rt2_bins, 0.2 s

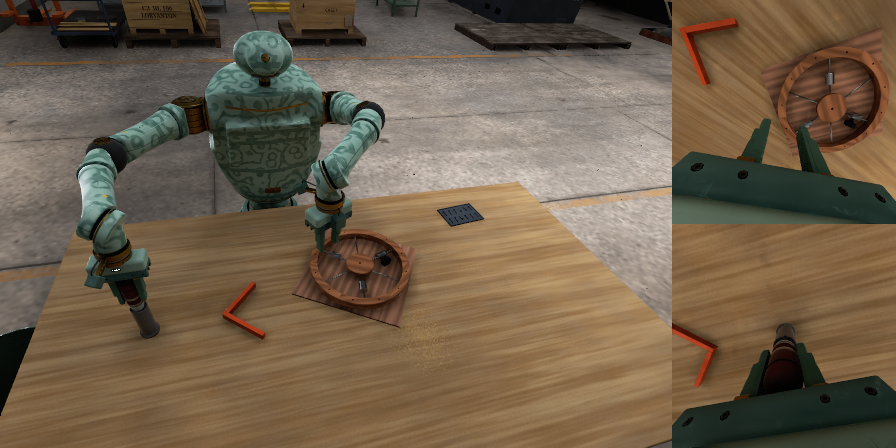R 664 -388 909, 10 0 -99, 0 -100 0, 35. L 642 85 973, 0 2 -100, -43 90 1, 37. Base. Camera 1281 -108 1631, -71 23 -66, 26 96 6

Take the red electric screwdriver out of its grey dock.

0 128 128 131 128 128 128 198 128 128 128 128 128 128 168 128 128 128
